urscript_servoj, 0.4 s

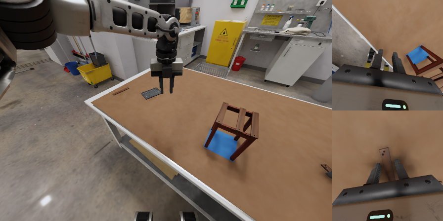R joints 62 76 -111 34 -50 59 -57, 268 -716 13, 0 0 -100, 8 -100 0, 40. L joints 117 0 -123 63 -50 77 54, 514 -2 268, -1 -1 -100, 6 -100 1, 27. Torso joints 412. Base. Head 0 44. Camera 122 0 529, 72 0 -70, 0 -100 0
servoj([1.0851, 1.3339, -1.9400, 0.6015, -0.8789, 1.0382, -0.9901]) # right
rq_move(163) # right
servoj([2.0357, 0.0031, -2.1415, 1.0976, -0.8747, 1.3414, 0.9357]) # left
rq_move(193) # left
set_torso([0.412])
set_base([0.000, 0.000, 0.0000])
set_head([-0.0011, 0.7696])

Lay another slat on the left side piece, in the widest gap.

rq_move(176) # right
set_base([0.000, 0.000, -0.0005])
